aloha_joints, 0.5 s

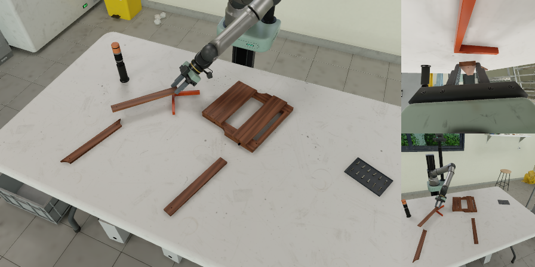R joints -48 59 -62 102 36 10 28, 690 -55 827, 57 -52 -63, 67 74 0, 35. Torso joints 402. Base. Camera 1635 544 1849, -57 -29 -77, -42 91 -3
[-0.846, 1.028, -1.075, 1.773, 0.633, 0.174, 0.484, 0.32, 0.402, 0.000, 0.000, 0.000]

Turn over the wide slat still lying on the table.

[-0.867, 1.049, -1.098, 1.782, 0.639, 0.164, 0.502, 0.20, 0.402, 0.000, 0.000, 0.000]
